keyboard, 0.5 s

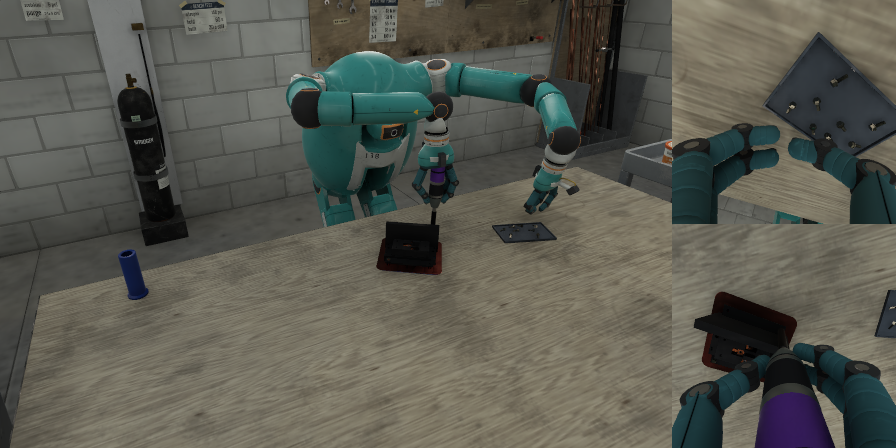R 240 511 1087, 4 100 2, 98 -5 21, 22, tips 0 -21 145, 12 17 146, -12 20 145. L 554 610 1192, -6 97 25, -78 11 -61, 7, tips 0 12 130, 12 -12 131, -12 -12 131. Base. Camera 664, -1 47 88, 100 3 0

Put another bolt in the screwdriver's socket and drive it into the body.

R> r1 w2 x15 L> x1
